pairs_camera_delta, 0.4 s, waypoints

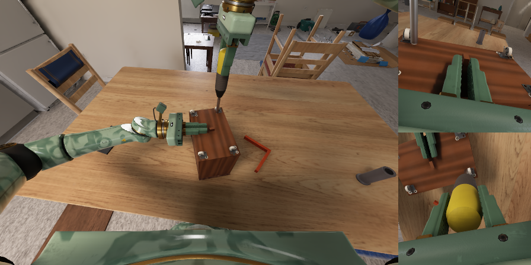R 68 -186 374, -9 60 80, -13 -80 59, 37. L 15 -14 463, 100 -2 5, 5 81 -59, 10. Base. Head 0 54. Camera 560, 0 -59 -81

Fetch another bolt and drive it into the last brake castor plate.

R: position x=-2 y=-17 z=-31 rotation rx=+0.2 ry=-0.1 rz=+0.1 grip=-37 | L: position x=+0 y=+0 z=+0 | base forward=+0 left=+0 turn_left=+0.0 | head pan=+0.0 tilt=-0.1
